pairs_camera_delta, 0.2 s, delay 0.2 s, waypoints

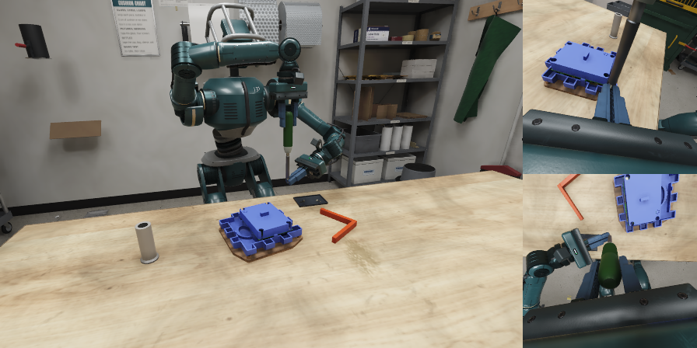R 85 -163 833, 3 93 36, -89 18 -42, 30. L 101 23 911, -78 55 -31, -52 -29 80, 3. Base. Camera 466, -2 -94 -35

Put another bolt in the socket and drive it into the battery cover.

R: position x=-1 y=+0 z=+0 rotation rx=+0.0 ry=-0.1 rz=+0.2 grip=-30 | L: position x=-4 y=+3 z=-1 rotation rx=-5.7 ry=-2.9 rz=+8.4 grip=-3 | base forward=+0 left=+0 turn_left=+0.0
